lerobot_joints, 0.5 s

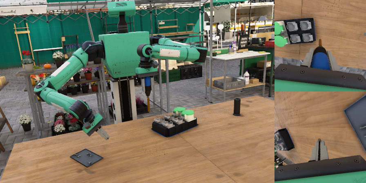R joints 38 53 -49 91 -88 68 18, 582 -284 72, 5 57 -82, 6 -82 -57, 3. L joints 81 16 -78 101 83 -101 84, 520 -18 273, 0 0 -100, 0 -100 0, 36. Torso joints 673. Base. Camera 1671 -445 600, -92 29 -27, 32 94 -7
{"right_j1.pos": 37.6, "right_j2.pos": 53.2, "right_j3.pos": -49.4, "right_j4.pos": 91.4, "right_j5.pos": -87.6, "right_j6.pos": 67.7, "right_j7.pos": 18.4, "right_grip.pos": 3, "left_j1.pos": 81.3, "left_j2.pos": 16.2, "left_j3.pos": -78.3, "left_j4.pos": 101.4, "left_j5.pos": 83.3, "left_j6.pos": -100.5, "left_j7.pos": 83.8, "left_grip.pos": 33, "t1.pos": 672.7, "forward.pos": 0.0, "left.pos": 0.0, "turn_left.pos": 0.0}

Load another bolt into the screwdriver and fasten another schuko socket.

{"right_j1.pos": 28.5, "right_j2.pos": 49.4, "right_j3.pos": -41.0, "right_j4.pos": 93.1, "right_j5.pos": -73.6, "right_j6.pos": 61.6, "right_j7.pos": -26.4, "right_grip.pos": 0, "left_j1.pos": 84.9, "left_j2.pos": 3.5, "left_j3.pos": -78.3, "left_j4.pos": 88.0, "left_j5.pos": 84.0, "left_j6.pos": -100.7, "left_j7.pos": 83.4, "left_grip.pos": 0, "t1.pos": 669.3, "forward.pos": 0.0, "left.pos": -0.1, "turn_left.pos": 0.0}
